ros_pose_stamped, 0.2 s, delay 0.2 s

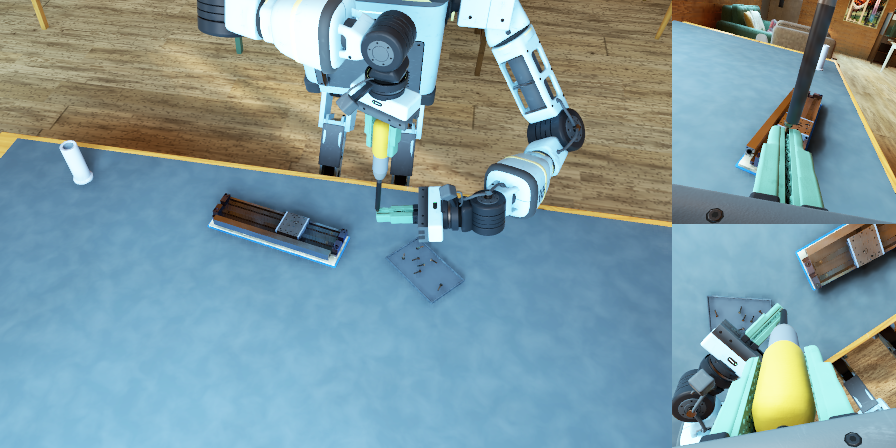R 464 88 322, -1 0 -100, -44 -90 0, 34. L 465 99 132, 8 -99 -15, -100 -8 0, 2. Base. Camera 1236 161 1013, -63 -13 -76, -19 98 -1
right_pose: {position: {x: 0.4640, y: 0.0875, z: 0.3218}, orientation: {x: 0.975, y: -0.223, z: -0.003, w: 0.000}}
right_gripper: {position: 0.0344}
left_pose: {position: {x: 0.4653, y: 0.0987, z: 0.1323}, orientation: {x: 0.557, y: -0.513, z: 0.481, w: 0.441}}
left_gripper: {position: 0.0017}
base: {forward: 0.0000, left: 0.0000, turn_left: 0.000}

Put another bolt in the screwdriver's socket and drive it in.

right_pose: {position: {x: 0.4638, y: 0.0884, z: 0.3225}, orientation: {x: 0.991, y: -0.131, z: -0.004, w: 0.001}}
right_gripper: {position: 0.0004}
left_pose: {position: {x: 0.4662, y: 0.0988, z: 0.1357}, orientation: {x: 0.556, y: -0.513, z: 0.482, w: 0.441}}
left_gripper: {position: 0.0000}
base: {forward: 0.0000, left: 0.0001, turn_left: 0.000}
